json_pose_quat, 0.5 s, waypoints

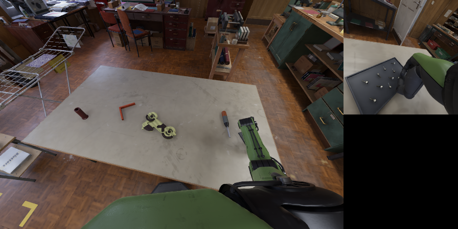R 359 -550 766, 7 -12 -99, -82 -57 1, 3, tips 17 34 106, 18 60 108, 6 43 75, -10 41 66. Base. Head -5 54. Camera 123 -7 1510, 59 -5 -81, -9 -100 0
{"arm": {"position": [0.359, -0.550, 0.766], "rotation": [0.037, 0.884, -0.461, 0.060], "gripper": 0.003, "thumb": [0.017, 0.034, 0.106], "index": [0.018, 0.060, 0.108], "middle": [0.006, 0.043, 0.075], "ring": [-0.010, 0.041, 0.066]}, "base": [0.000, 0.000, 0.000], "head": [-0.086, 0.941]}

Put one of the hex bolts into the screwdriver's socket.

{"arm": {"position": [0.359, -0.549, 0.756], "rotation": [0.031, 0.884, -0.462, 0.062], "gripper": 0.000, "thumb": [0.017, 0.036, 0.106], "index": [0.018, 0.058, 0.107], "middle": [0.006, 0.043, 0.074]}}
